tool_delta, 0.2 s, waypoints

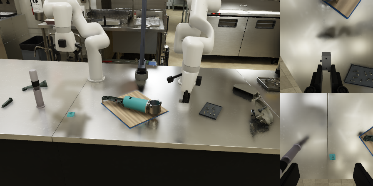R -388 413 1125, 1 100 0, 100 -1 -5, 89. L 247 527 924, -1 100 0, 33 0 94, 14. Camera 674, 1 48 88, 100 -3 0

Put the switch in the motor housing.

R500498500501500500500 L550502491500500501486
